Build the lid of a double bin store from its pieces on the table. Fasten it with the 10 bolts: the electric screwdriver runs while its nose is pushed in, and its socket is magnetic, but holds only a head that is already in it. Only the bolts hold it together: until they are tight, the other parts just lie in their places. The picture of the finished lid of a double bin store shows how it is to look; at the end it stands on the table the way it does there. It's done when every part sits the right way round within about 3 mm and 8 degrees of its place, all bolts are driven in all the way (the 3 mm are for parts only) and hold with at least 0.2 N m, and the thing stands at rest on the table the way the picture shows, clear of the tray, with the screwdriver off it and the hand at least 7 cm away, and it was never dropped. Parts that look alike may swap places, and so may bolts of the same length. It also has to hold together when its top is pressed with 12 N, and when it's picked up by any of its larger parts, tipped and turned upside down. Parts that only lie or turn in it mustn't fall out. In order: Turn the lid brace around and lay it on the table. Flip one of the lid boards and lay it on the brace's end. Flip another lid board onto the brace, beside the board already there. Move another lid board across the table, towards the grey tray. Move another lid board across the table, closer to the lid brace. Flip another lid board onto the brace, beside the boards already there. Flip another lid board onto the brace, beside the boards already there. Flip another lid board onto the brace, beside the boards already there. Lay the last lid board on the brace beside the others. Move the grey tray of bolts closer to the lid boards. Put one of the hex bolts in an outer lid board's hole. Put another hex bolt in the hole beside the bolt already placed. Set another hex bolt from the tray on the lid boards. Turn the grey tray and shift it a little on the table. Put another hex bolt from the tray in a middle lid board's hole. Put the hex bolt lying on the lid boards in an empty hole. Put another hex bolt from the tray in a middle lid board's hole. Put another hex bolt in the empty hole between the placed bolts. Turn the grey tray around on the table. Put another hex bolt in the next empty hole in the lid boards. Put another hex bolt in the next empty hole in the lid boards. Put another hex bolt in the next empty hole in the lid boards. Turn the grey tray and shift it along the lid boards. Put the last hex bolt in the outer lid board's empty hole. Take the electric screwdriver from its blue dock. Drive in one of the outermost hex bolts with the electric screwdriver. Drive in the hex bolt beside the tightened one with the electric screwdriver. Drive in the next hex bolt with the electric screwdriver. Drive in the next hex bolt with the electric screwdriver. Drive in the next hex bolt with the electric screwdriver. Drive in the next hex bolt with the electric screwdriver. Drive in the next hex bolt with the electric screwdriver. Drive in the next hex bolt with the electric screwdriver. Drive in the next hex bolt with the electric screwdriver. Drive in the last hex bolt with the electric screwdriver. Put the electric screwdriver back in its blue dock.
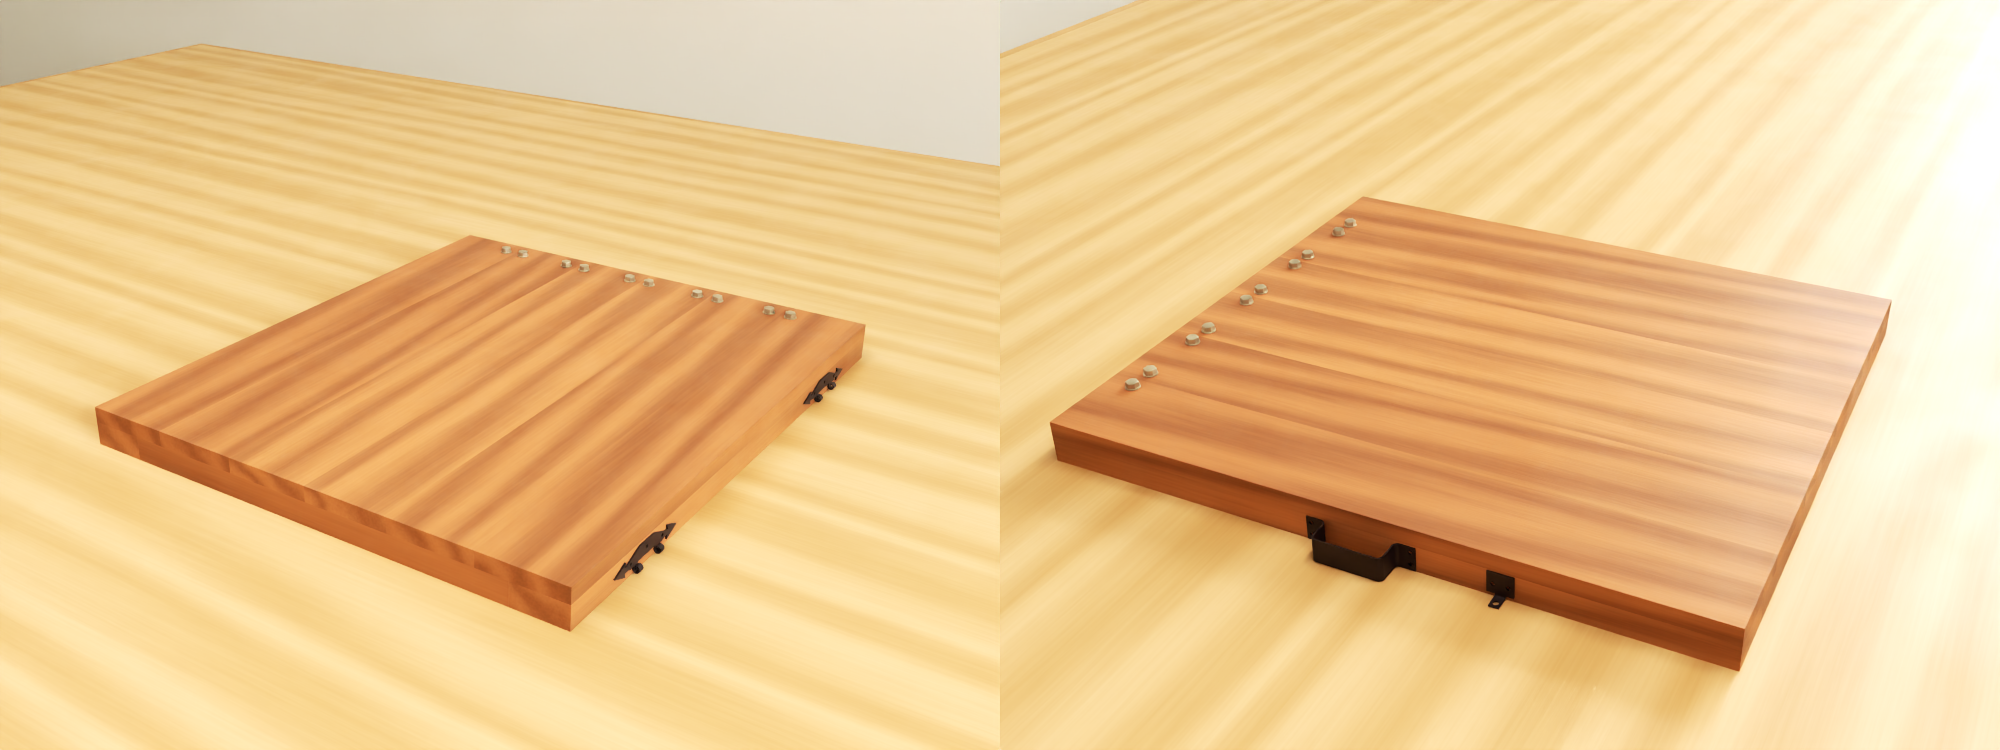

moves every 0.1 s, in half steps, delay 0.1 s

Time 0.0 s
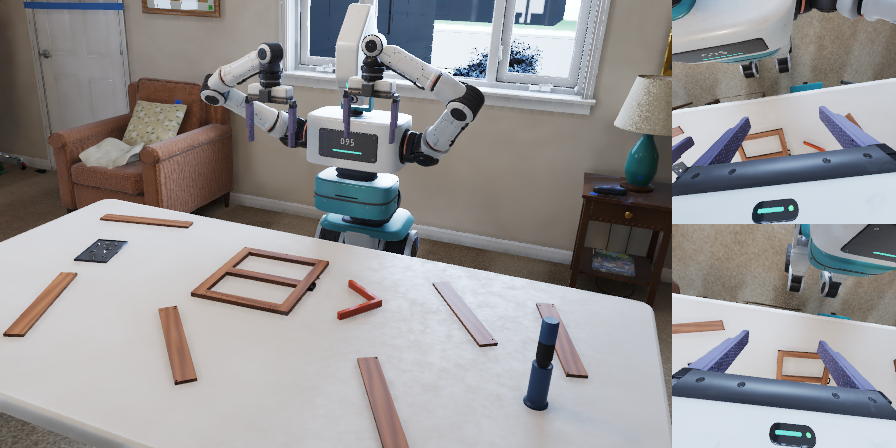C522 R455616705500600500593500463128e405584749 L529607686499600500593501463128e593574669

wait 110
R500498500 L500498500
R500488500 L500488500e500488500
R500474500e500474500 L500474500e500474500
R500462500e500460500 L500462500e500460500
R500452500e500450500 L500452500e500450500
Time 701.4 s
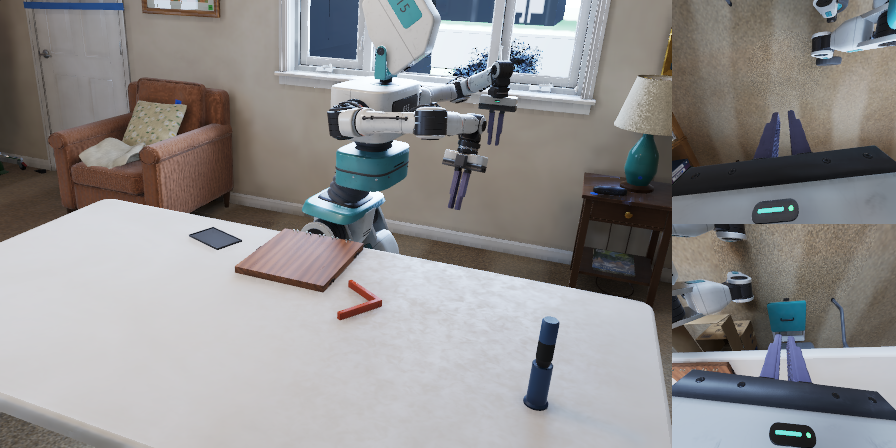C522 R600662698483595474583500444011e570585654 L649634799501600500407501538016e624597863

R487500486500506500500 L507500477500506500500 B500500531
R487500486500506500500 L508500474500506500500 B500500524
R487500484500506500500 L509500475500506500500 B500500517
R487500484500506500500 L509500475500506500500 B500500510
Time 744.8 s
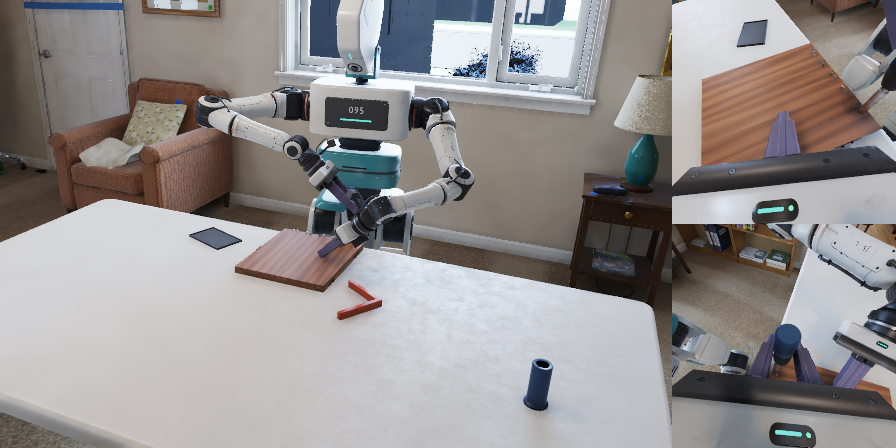C522 R525659675573567483479499402032e407595712 L496683649441569542558501581000e593632670

R496516501
hold
hold
hold
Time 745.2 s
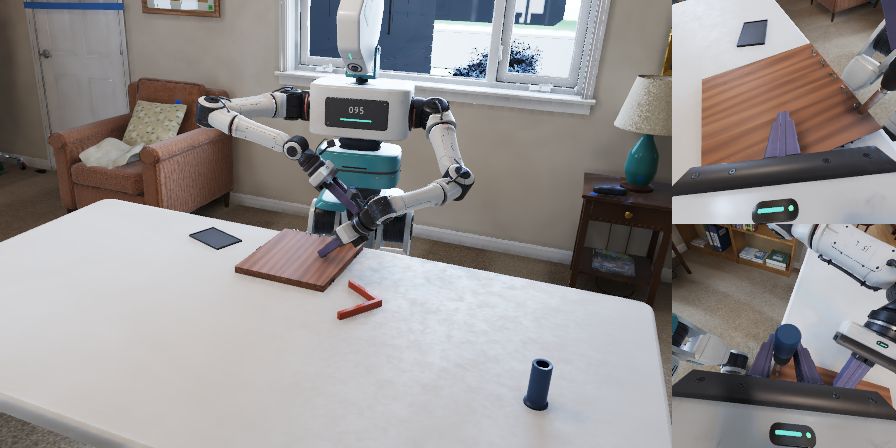C522 R525659675573566483479499402032e407595712 L496683650441569542558501581000e593632670

hold
hold
hold
hold
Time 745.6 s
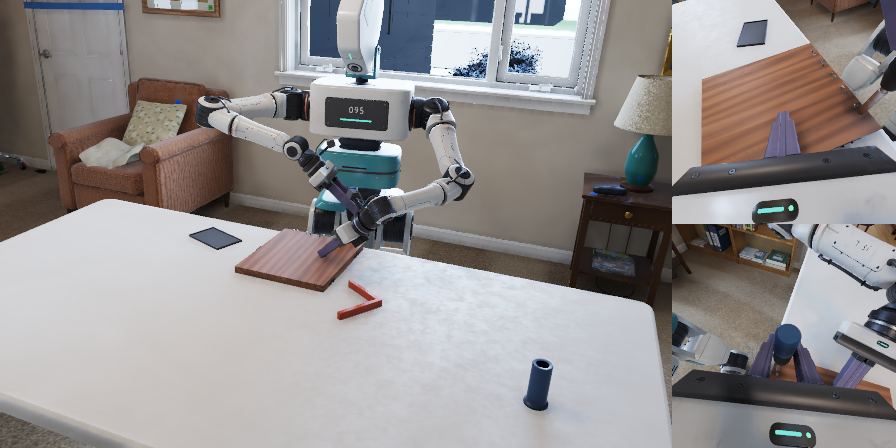C522 R525659675573566483479499402032e407595712 L496683649441569542558501581000e593632670

hold
hold
hold
hold
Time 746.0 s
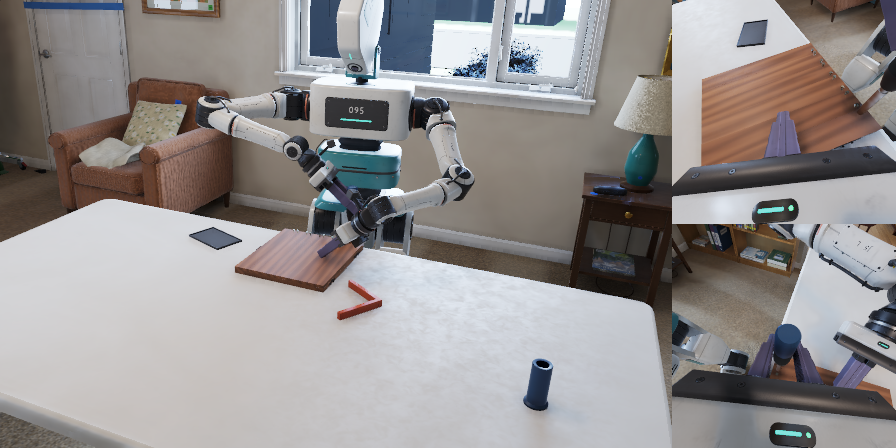C522 R525659675573566484479499402032e407595712 L496683649441569542558501581000e593632670

hold
hold
hold
hold
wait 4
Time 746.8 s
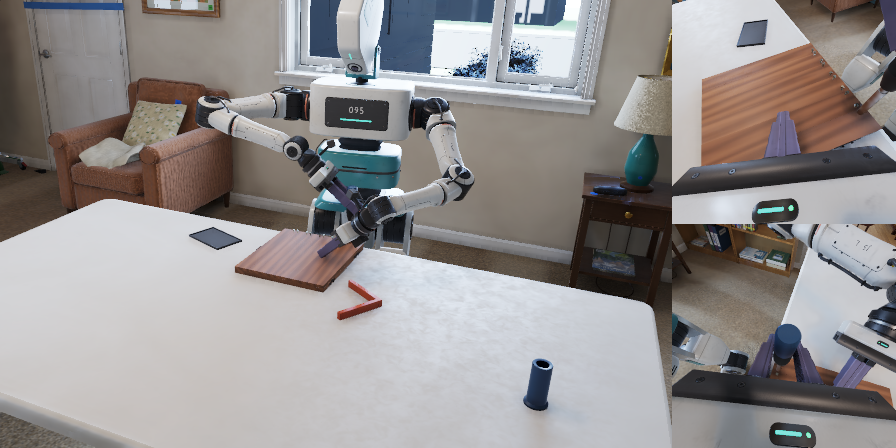C522 R525659675573566483479499402032e407595712 L496683649441569542558501581000e593632670

hold
hold
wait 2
R496506501
R496498501
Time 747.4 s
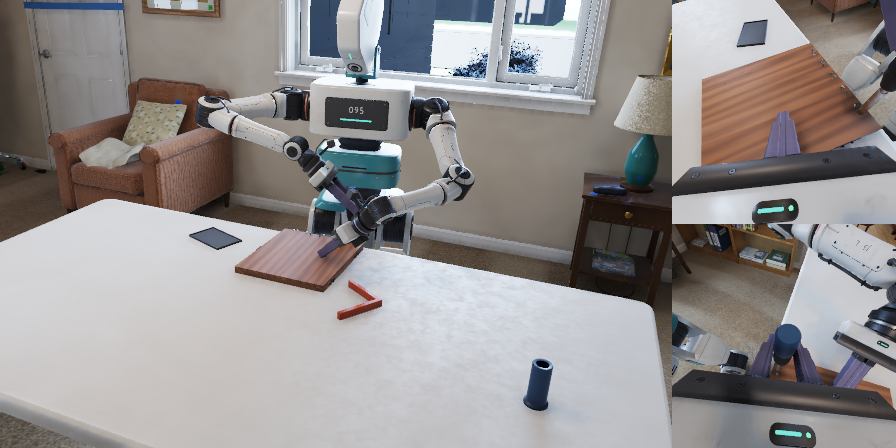C522 R525659675573566483479499402032e407595712 L496683649441569542558501581000e593632670

R496486501
R498476501
R498470501
R497482503
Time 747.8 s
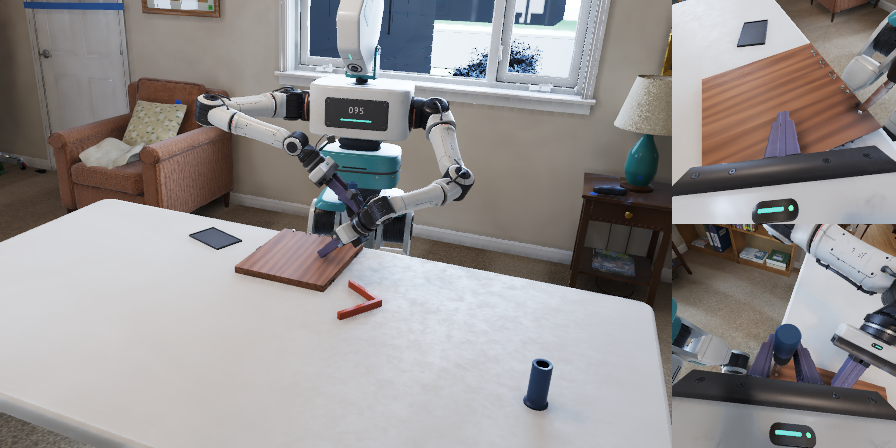C522 R524655675572567484479499402032e407594712 L496683649441569542558500581000e593632670

R493494503
R489502504
R489504504
R491504504
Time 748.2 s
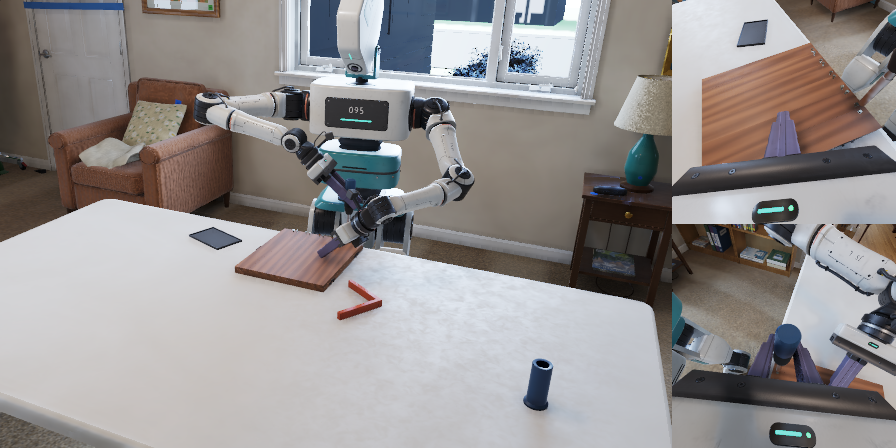C522 R522654676572567484479499402032e405593715 L496683649441569542558501581000e593632670

R494506502
R497510499e500500500
R499514498
R500514500
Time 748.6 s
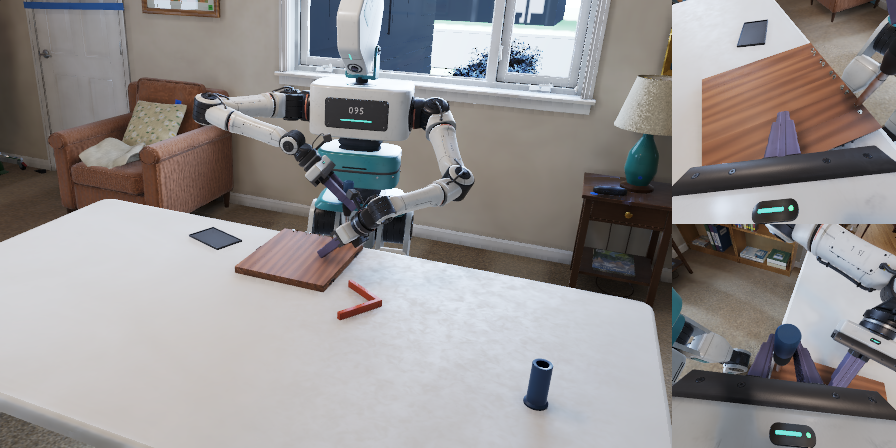C522 R522656676572567484479499402032e405594715 L496683649441569542558501581000e593632670

R500512500
R500514500
R500514500
R499512498
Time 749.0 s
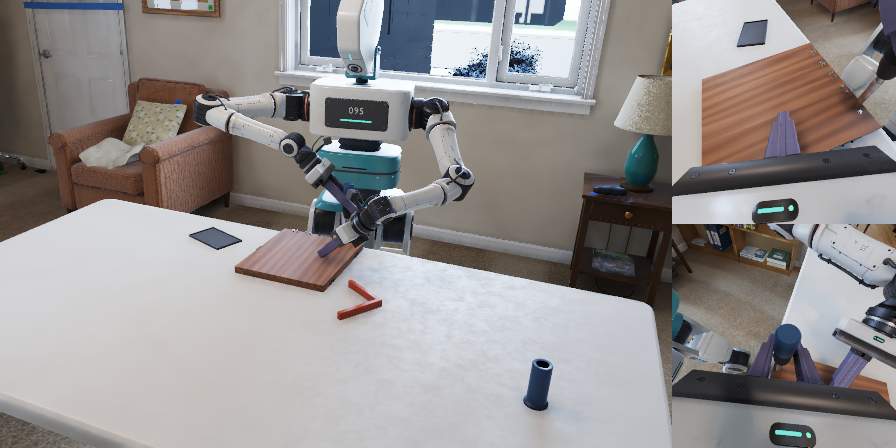C522 R522657676572567484479499402032e405594715 L496683649441569542558501581000e593632670

R499512498
hold
hold
R499512498
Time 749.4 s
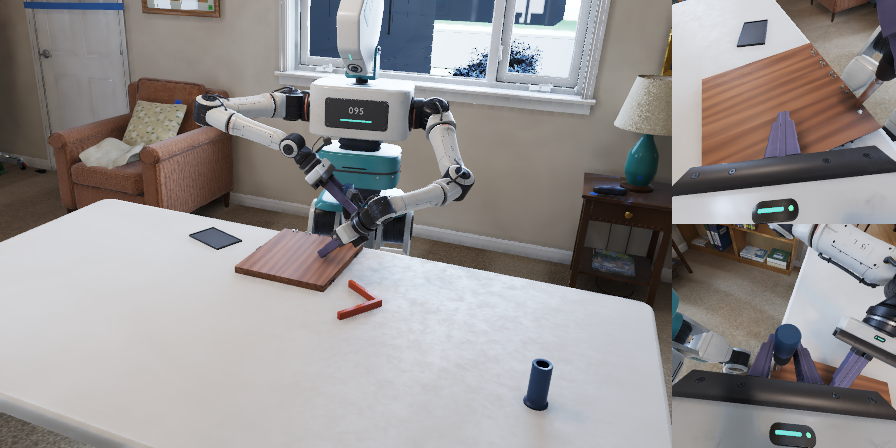C522 R522658676572567484479500402032e405595714 L496683649441569542558501581000e593632670

hold
hold
R500512500
hold
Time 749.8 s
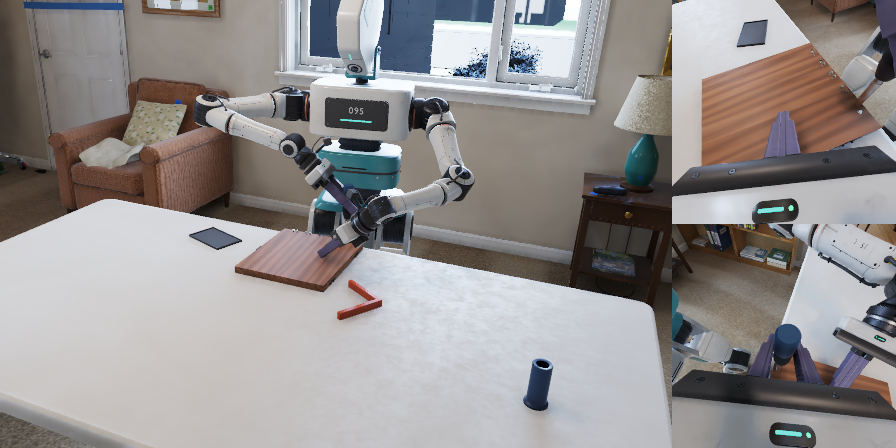C522 R522658676572567484479500402032e405595714 L496683649441569542558501581000e593632670

hold
hold
R499512498
hold
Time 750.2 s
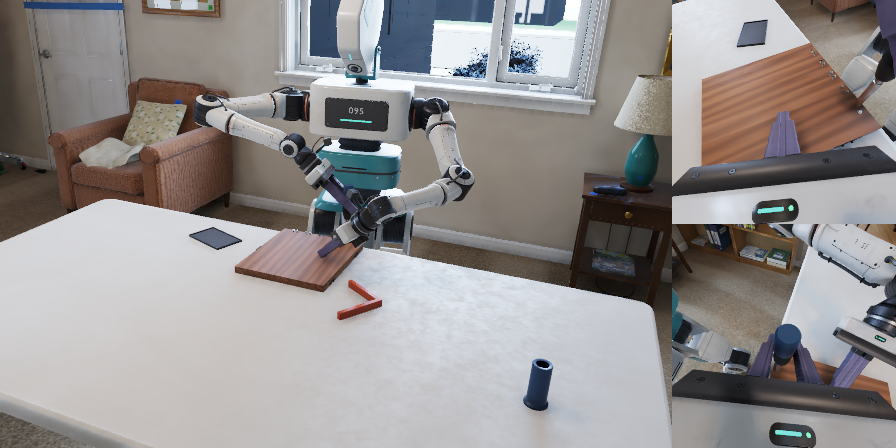C522 R522658676572567484479500402032e405595714 L496683649441569542558501581000e593632670

hold
R499512498
hold
R500512500
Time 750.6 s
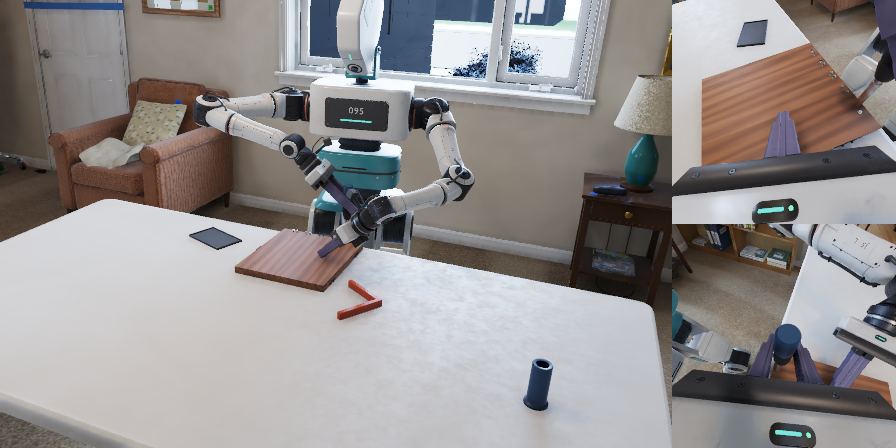C522 R522658676572567484479500402032e405595714 L496683649441569542558501581000e593632670

hold
hold
R498512501
hold
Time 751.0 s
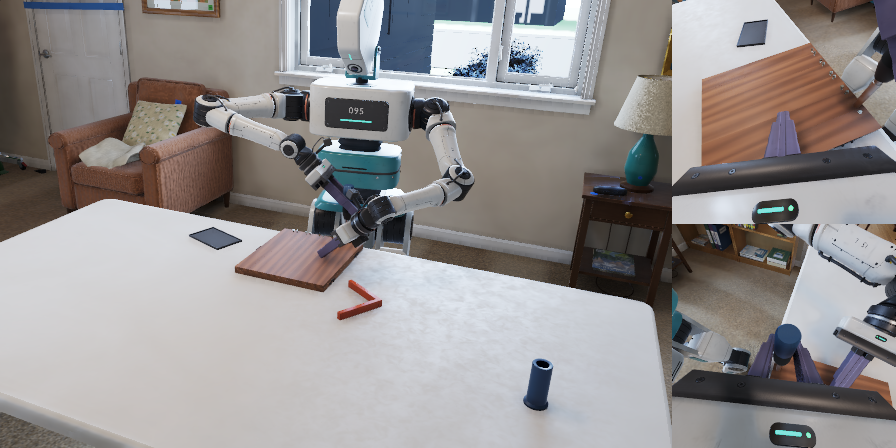C522 R522658676572567484479499402032e405595714 L496683649441569542558501581000e593632670

R499512498
hold
R500514500
hold
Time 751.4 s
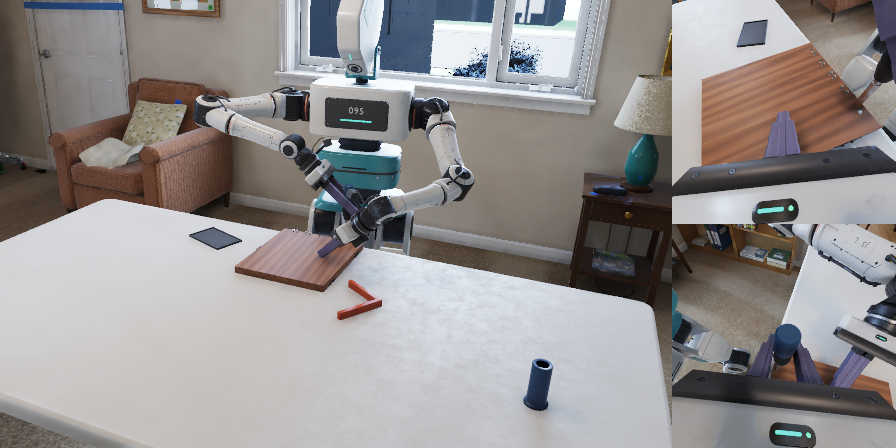C522 R522658676572567484479500402032e405595714 L496683649441569542558501581000e593632670

hold
hold
hold
hold
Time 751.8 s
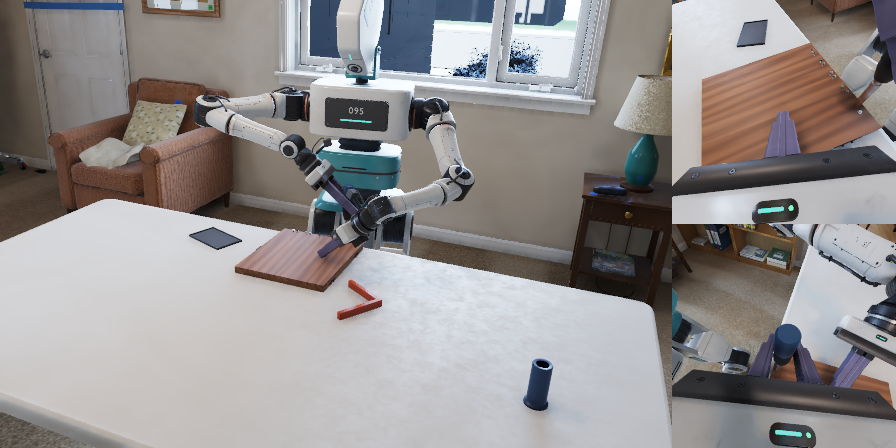C522 R522659676572567484479499402032e405595714 L496683649441569542558501581000e593632670

hold
hold
R500512500
hold
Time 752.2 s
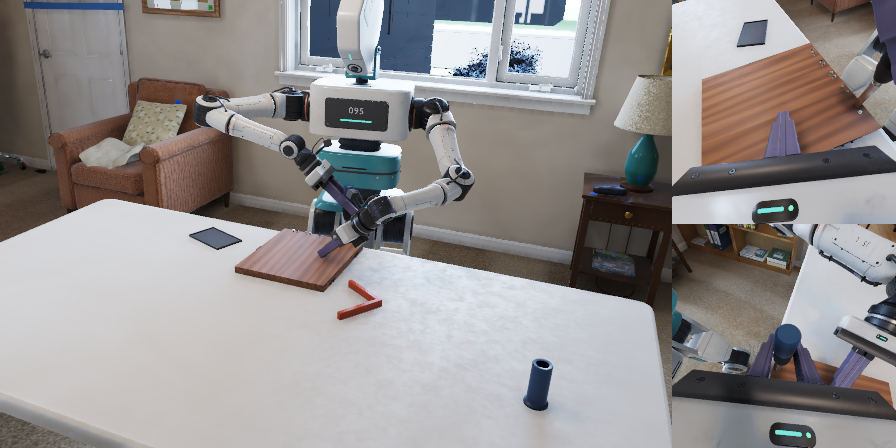C522 R522659676572567484479499402032e405595714 L496683649441569542558501581000e593632670

hold
hold
hold
hold
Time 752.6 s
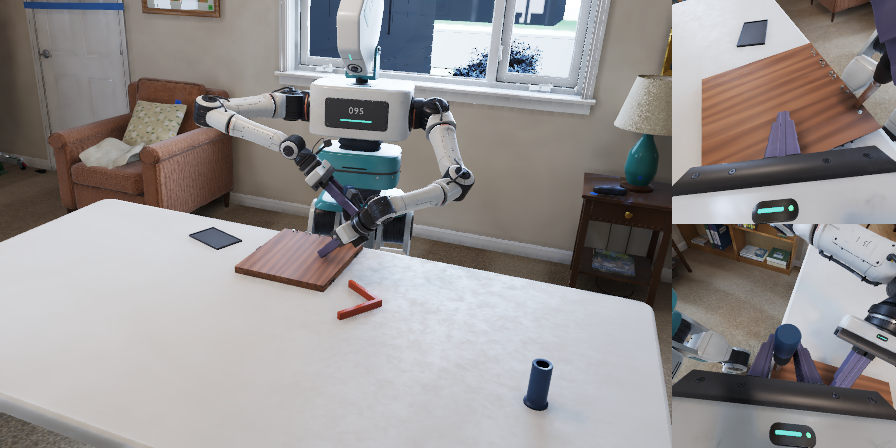C522 R522659676572567484479499402032e405595714 L496683649441569542558501581000e593632670

hold
hold
hold
hold
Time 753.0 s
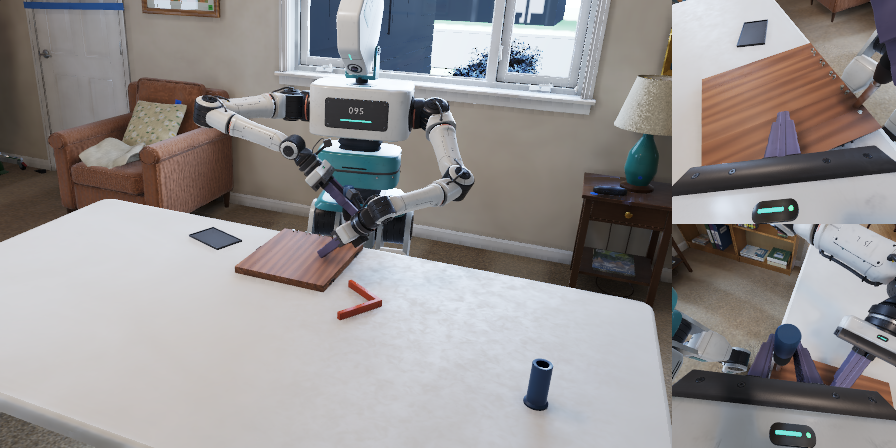C522 R522659676572567484479499402032e405595714 L496683649441569542558501581000e593632670

hold
hold
hold
hold
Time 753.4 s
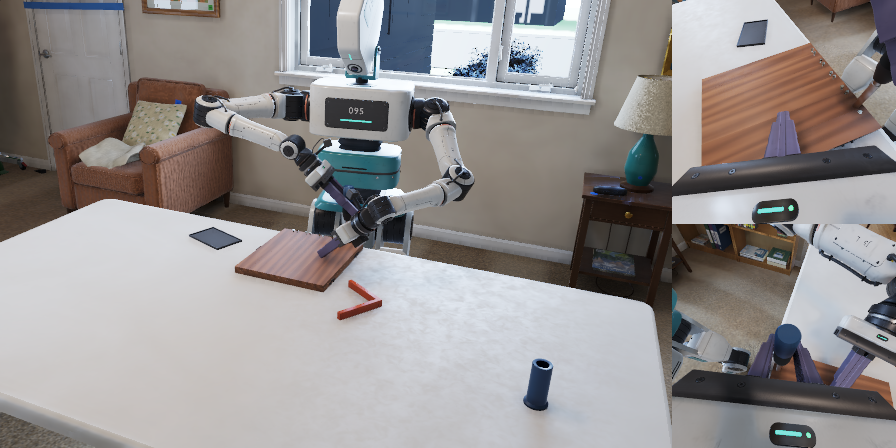C522 R522659676572567484479499402032e405595714 L496683649441569542558501581000e593632670

hold
hold
hold
hold
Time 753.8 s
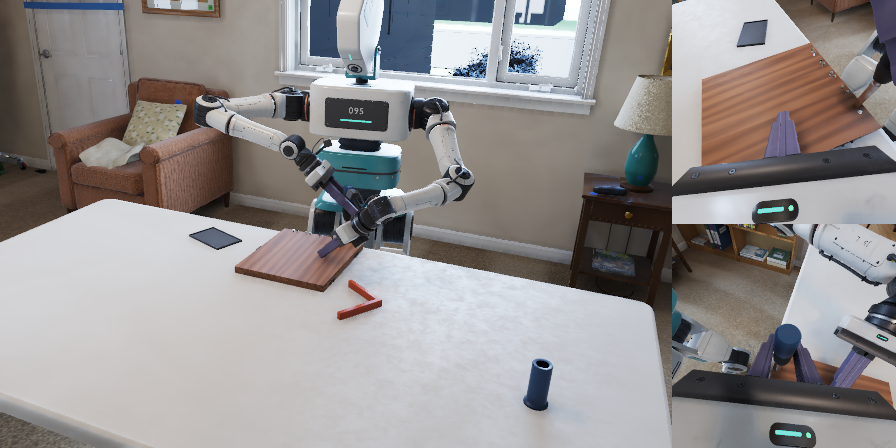C522 R522659676572567484479499402032e405595714 L496683649441569542558501581000e593632670

hold
R500506500
R501498497
R501488497
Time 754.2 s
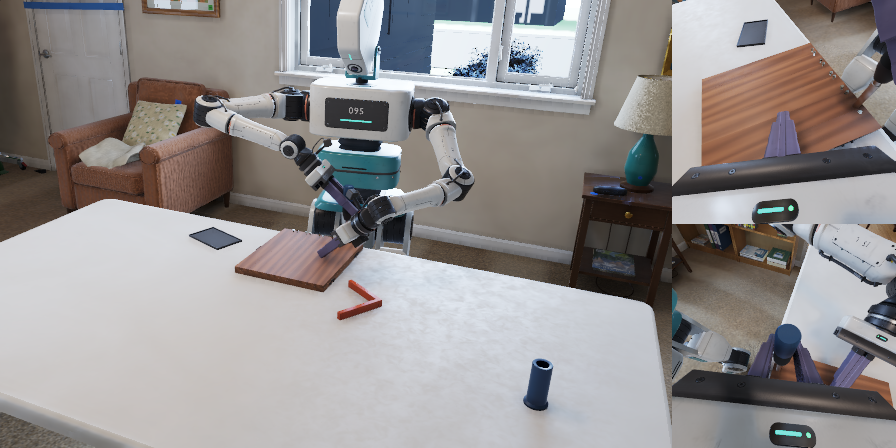C522 R522658676572567484479500402032e405595714 L496683649441569542558501581000e593632670

R499478498
R497470499
R491480504
R483492506e487494516
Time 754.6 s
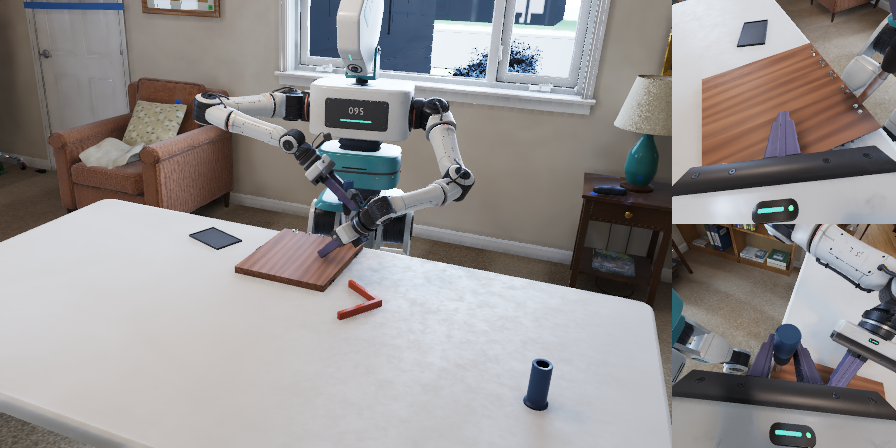C522 R521654676572567484479499402032e405594715 L496683649441569542558501581000e593632670

R474500512 Le498498501
R471504515e480502531
R475504514 Le500506500
R485500506
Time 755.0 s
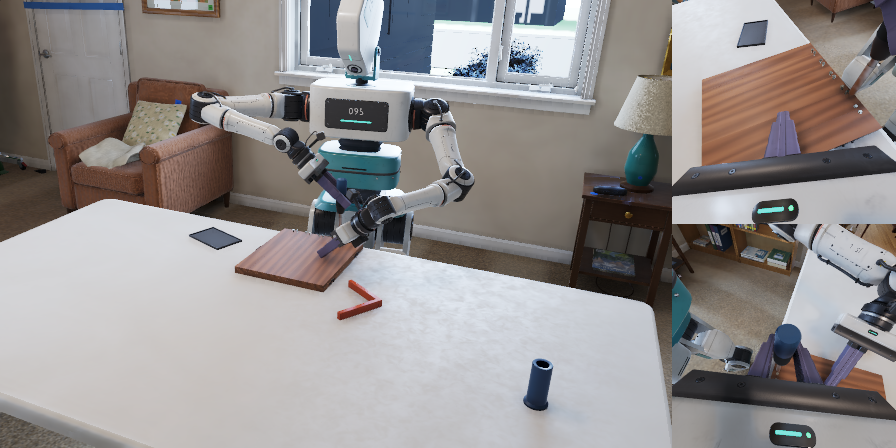C522 R516654679573567483478499402032e401594720 L496683649441569542558501581000e593633670

R493508505
R498516501
R499516498
R500514500
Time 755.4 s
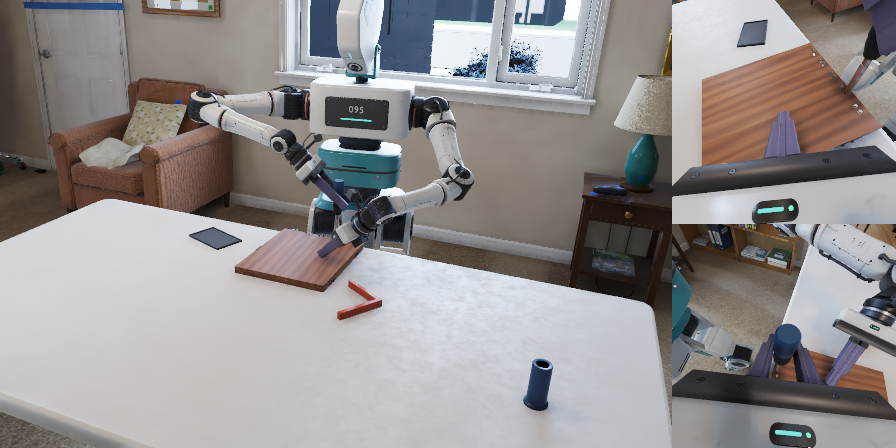C522 R514656680572567484479499402032e400593722 L496683649441569542558501581000e593632670

R500516500
R499514498
R500514500
R498512501
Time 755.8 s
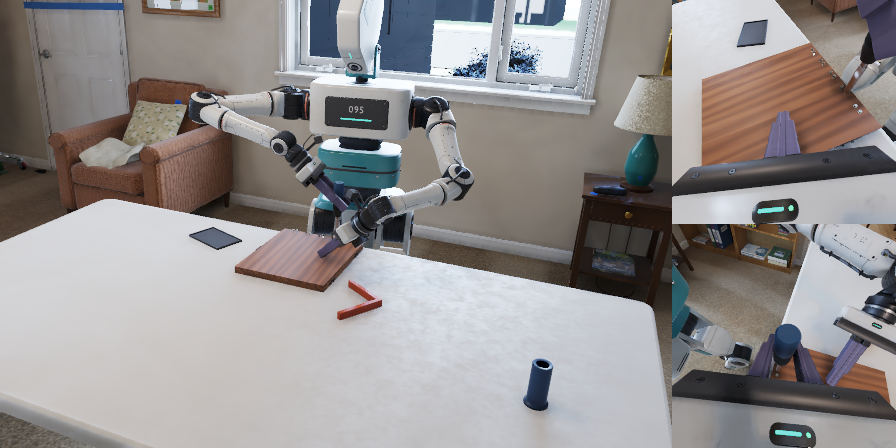C522 R514658680572567484479499402032e400594722 L496683649441569542558501581000e593632670

R498512501
hold
hold
hold
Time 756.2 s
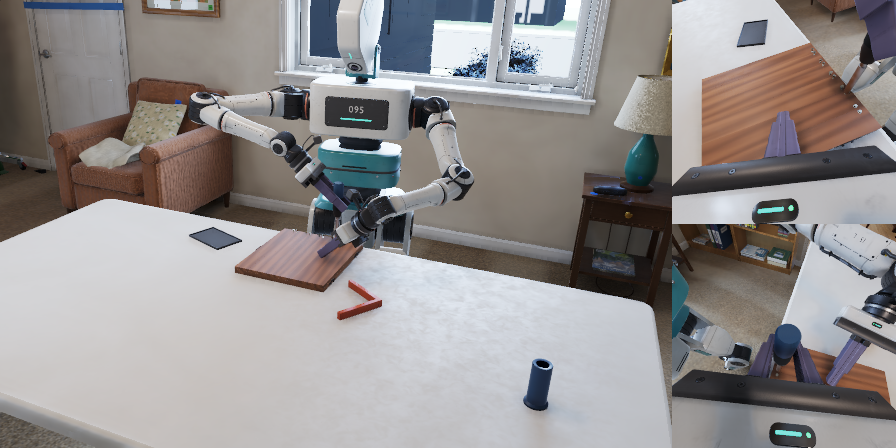C522 R514658680572567483479499402032e400594722 L496683649441569542558501581000e593632670

hold
hold
hold
R500512500
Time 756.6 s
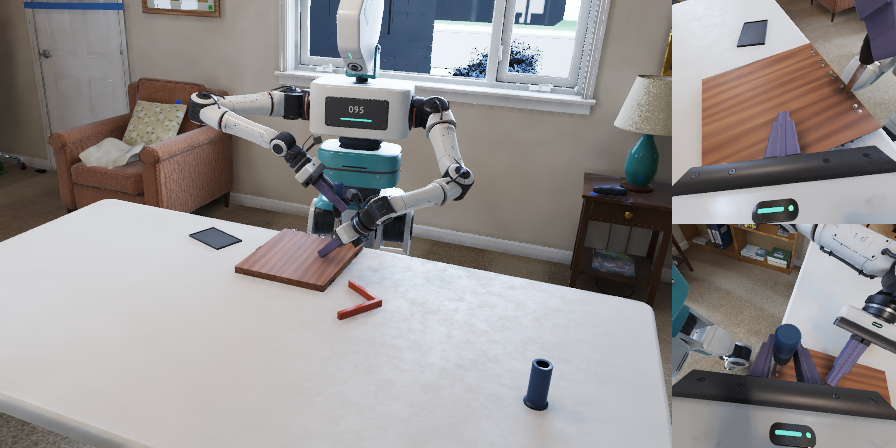C522 R514658680572567484479499402032e400594722 L496683649441569542558501581000e593632670

hold
R500512500
hold
R500512500
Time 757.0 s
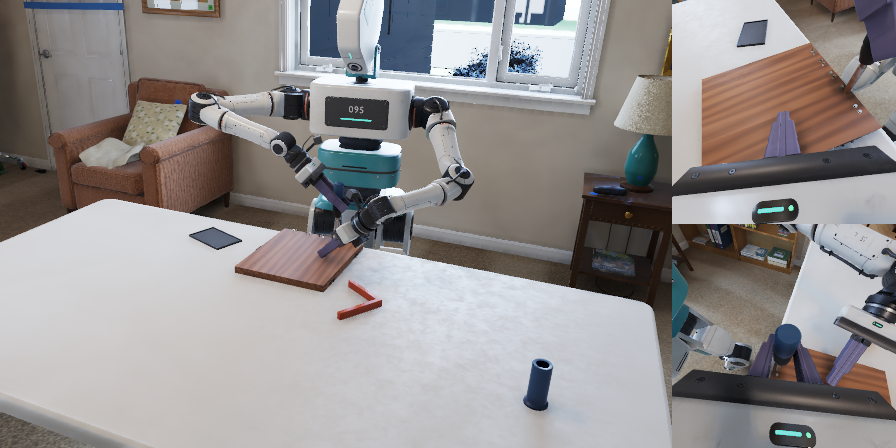C522 R514658680572567484479499402032e400594722 L496683649441569542558501581000e593632670

hold
R500514500
R499514498
hold
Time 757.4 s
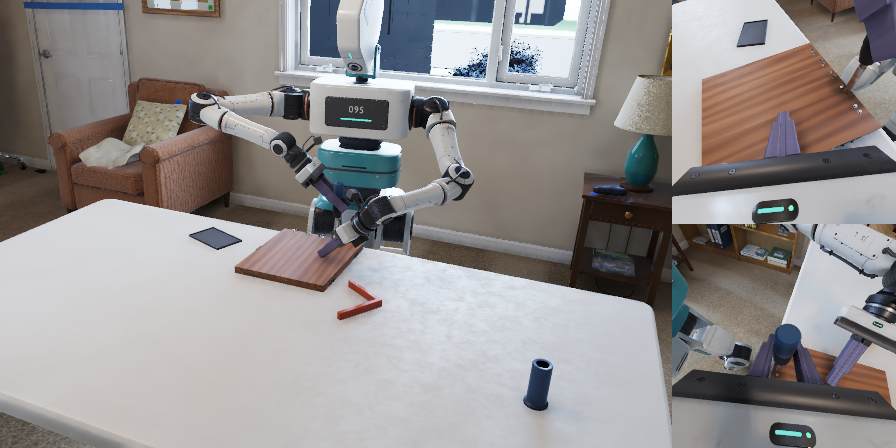C522 R514658680572567484479499402032e400594722 L496683649441569542558501581000e593632670

hold
R500514500
hold
hold
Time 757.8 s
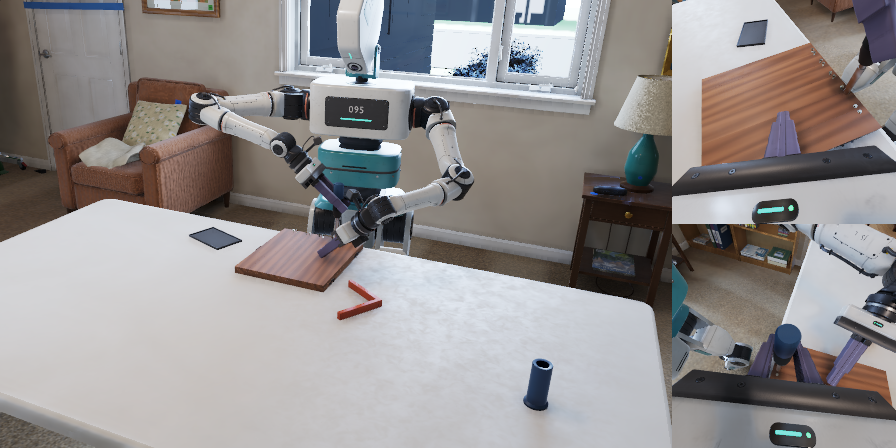C522 R514658680572567484479499402032e400595722 L496683649441569542558501581000e593632670

hold
R499514498
hold
R500514500
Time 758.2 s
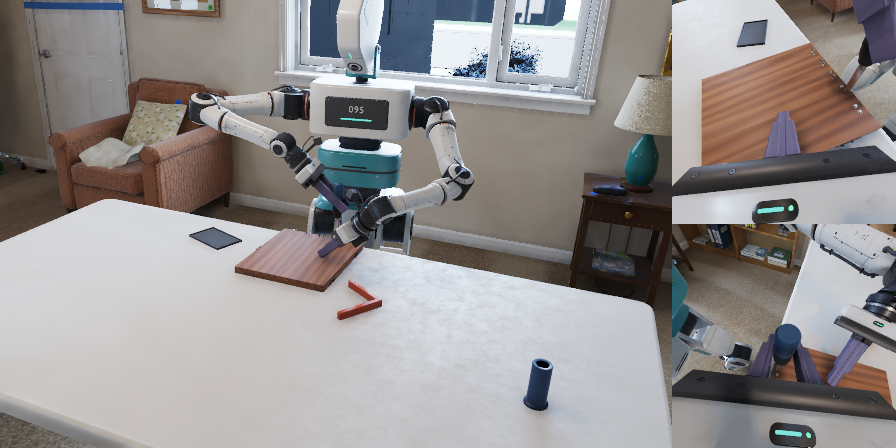C522 R514658679572567484479499402032e400595722 L496683649441569542558501581000e593632670

hold
hold
hold
R500514500
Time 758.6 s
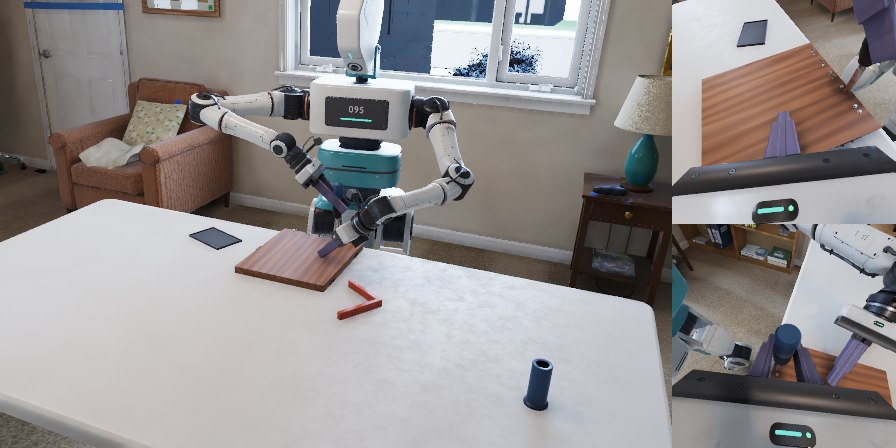C522 R514659680572567484479499402032e400595722 L496683649441569542558501581000e593632670

R500516500
hold
hold
hold
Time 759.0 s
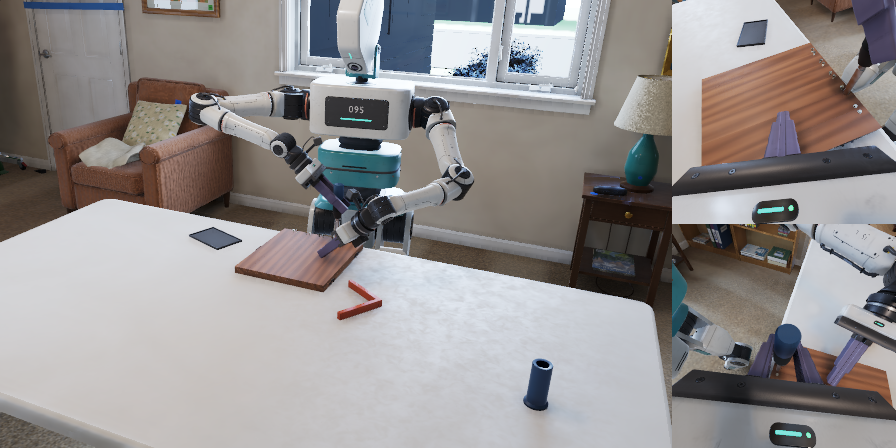C522 R514659680572567484479499402032e400595722 L496683650441569542558501581000e593632670

hold
hold
R498514501
hold
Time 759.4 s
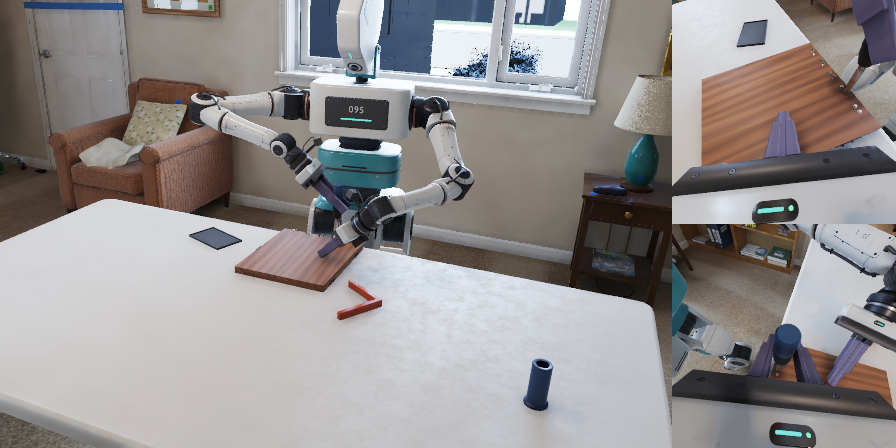C522 R514659680572567484479499402032e400595722 L496683649441569542558501581000e593632670

hold
hold
hold
hold
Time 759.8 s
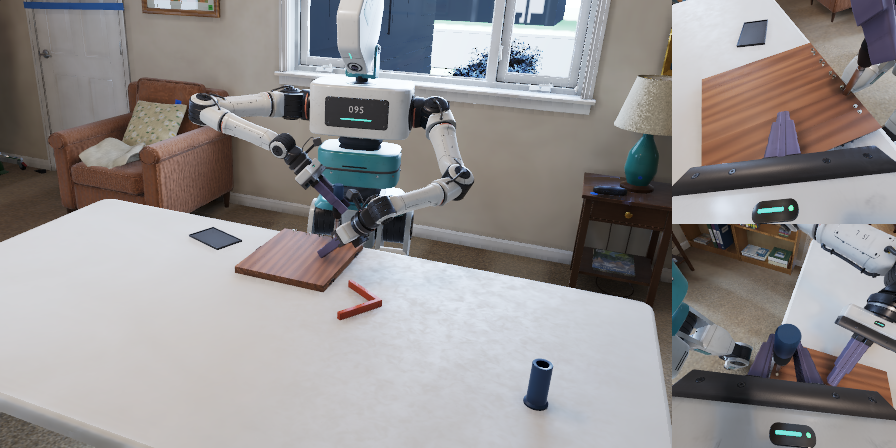C522 R514659680573567484479499402032e400595722 L496683649441569542558501581000e593632670

hold
hold
hold
hold
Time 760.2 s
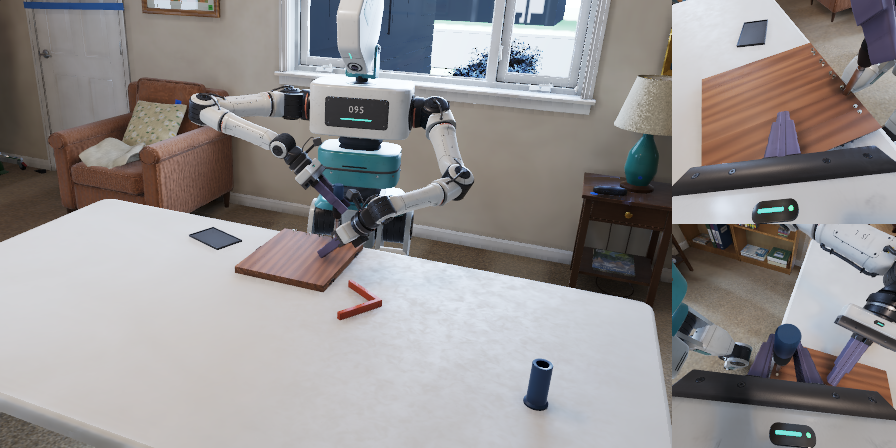C522 R514659680573567483479499402032e400595722 L496683649441569542558501581000e593632670

hold
hold
hold
hold
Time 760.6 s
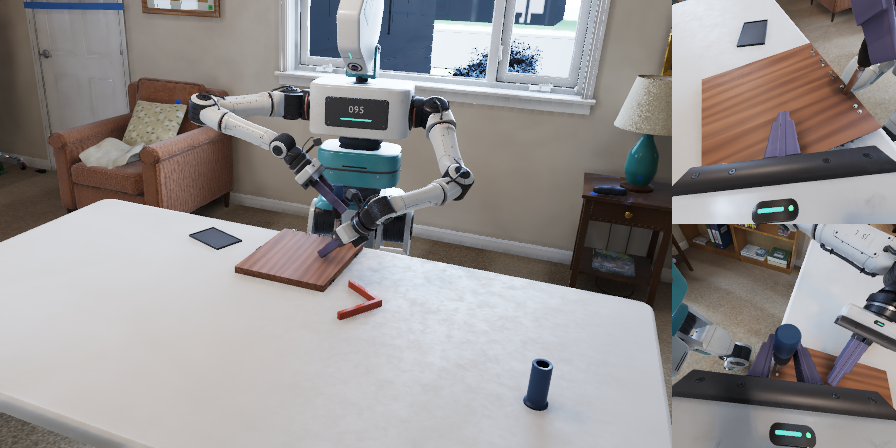C522 R514659680573567483479499402032e400595722 L496683649441569542558501581000e593632670

R500506500
R500496500
R500482500
R500474500
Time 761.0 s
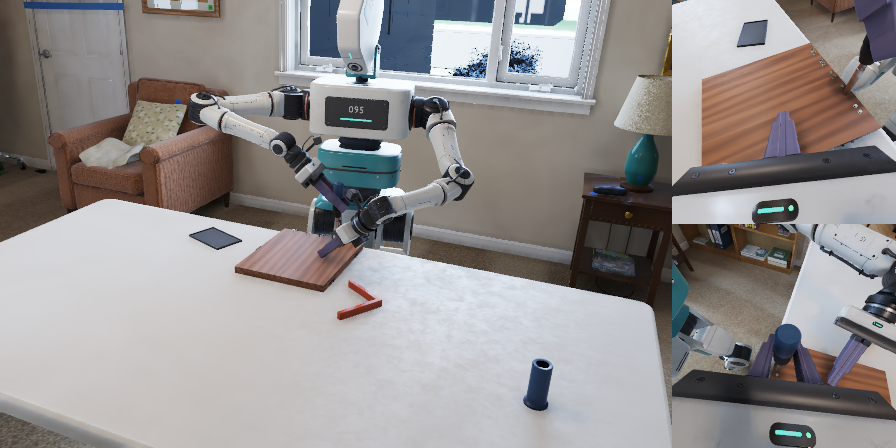C522 R514658680572567484479499402032e400595722 L496683649441569542558501581000e593632670

R498472501
R496486501
R490496502
R486502503
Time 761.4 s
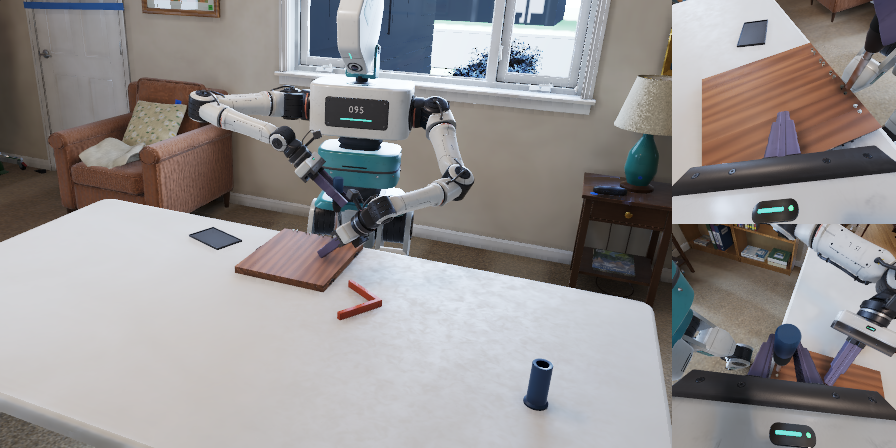C522 R513654680572567484479499402032e399593724 L496683649441569542558501581000e593632670

R487502505
R489502504
R494506502
R498510501
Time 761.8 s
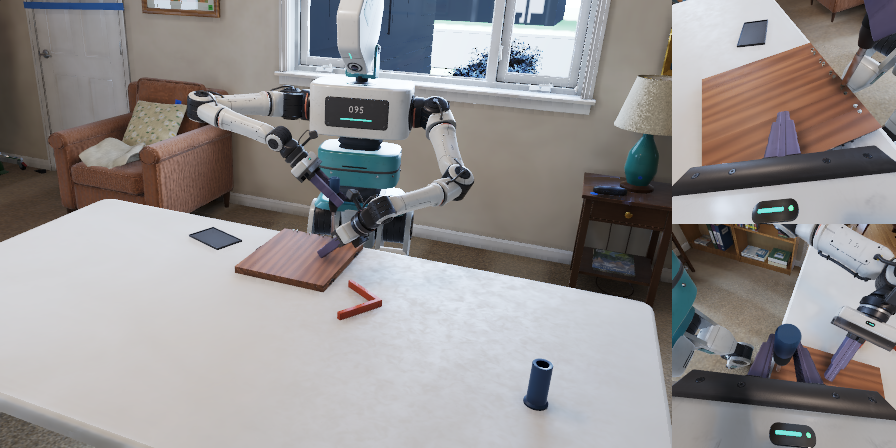C522 R511654681572567484479499402032e397594727 L496683649441569542558501581000e593632670

R500512500
R500514500
R500514500
R500512500
